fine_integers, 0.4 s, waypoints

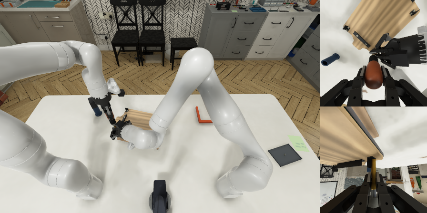R 326 232 898, 52 62 -59, -76 64 1, 10. L 333 240 1023, -1 1 -100, -87 -49 1, 34. Camera -84 -1 1581, 63 -1 -77, -1 -100 0
32625,23249,89777,-9416,20354,4897,963,33282,24006,102305,-27108,15835,276,3380

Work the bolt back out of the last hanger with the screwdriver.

32624,23154,89765,-9432,20370,4862,632,33208,23992,102305,-23302,21162,340,0
